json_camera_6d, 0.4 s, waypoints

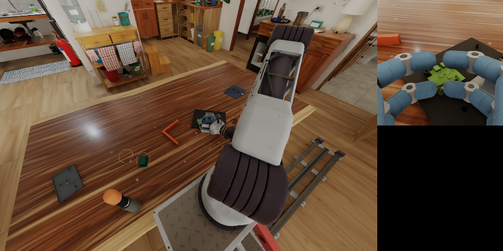R 83 -31 775, -67 -36 65, 71 -54 44, 6, tips 18 -11 130, 18 11 131, -18 11 130, -18 -12 131. Base. Head -34 50. Camera 1378, 0 -64 -77
{"arm": {"position": [0.083, -0.031, 0.775], "rotation": [-0.194, -0.761, -0.620, 0.714, -0.542, 0.443], "gripper": 0.006, "thumb": [0.018, -0.011, 0.130], "index": [0.018, 0.011, 0.131], "middle": [-0.018, 0.011, 0.130], "ring": [-0.018, -0.012, 0.131]}, "base": [0.000, 0.000, 0.000], "head": [-0.595, 0.873]}

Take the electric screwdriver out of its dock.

{"arm": {"position": [0.083, -0.039, 0.766], "rotation": [-0.193, -0.761, -0.620, 0.714, -0.542, 0.443], "gripper": 0.006, "thumb": [0.018, -0.012, 0.131], "index": [0.018, 0.011, 0.131], "middle": [-0.018, 0.012, 0.131], "ring": [-0.018, -0.012, 0.131]}, "base": [0.000, 0.000, 0.000], "head": [-0.594, 0.873]}
